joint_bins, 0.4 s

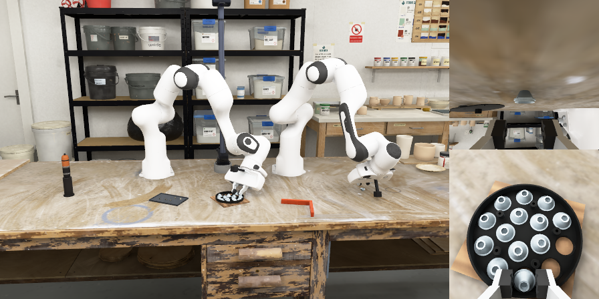R joints 51 38 9 115 -57 60 -29, 409 43 28, 47 -50 -73, -73 -68 0, 22. L joints -24 32 -12 123 -14 65 -18, 369 647 41, -67 -9 -73, 14 -99 0, 34. Camera 2013 -113 618, -97 6 -24, 6 100 0

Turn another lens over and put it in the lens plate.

129 129 128 127 128 129 128 54 128 128 128 128 128 128 128 107
